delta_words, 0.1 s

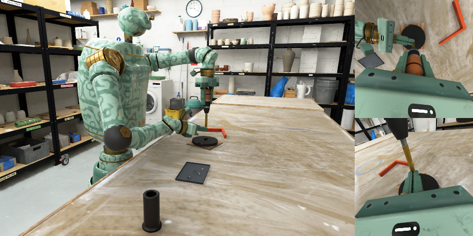R 132 307 1085, 83 23 52, 53 0 -85, 2. L 141 175 1092, 0 100 0, 82 0 57, 32. Base. Camera 385, 0 23 97, 100 0 0

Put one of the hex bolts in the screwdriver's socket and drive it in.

R up 2 tipaway 0 close 2 L down 1 tipaway 0 close 10
